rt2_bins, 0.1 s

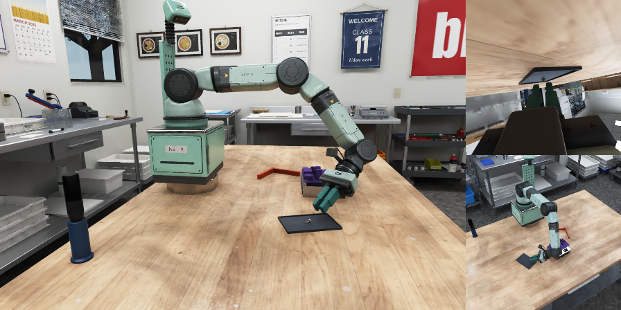R 457 -222 39, -55 -63 -55, 76 -65 0, 12. Camera 391 -1065 372, -21 95 -22, 98 21 -2

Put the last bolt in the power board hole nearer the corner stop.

0 127 126 128 128 128 128 214
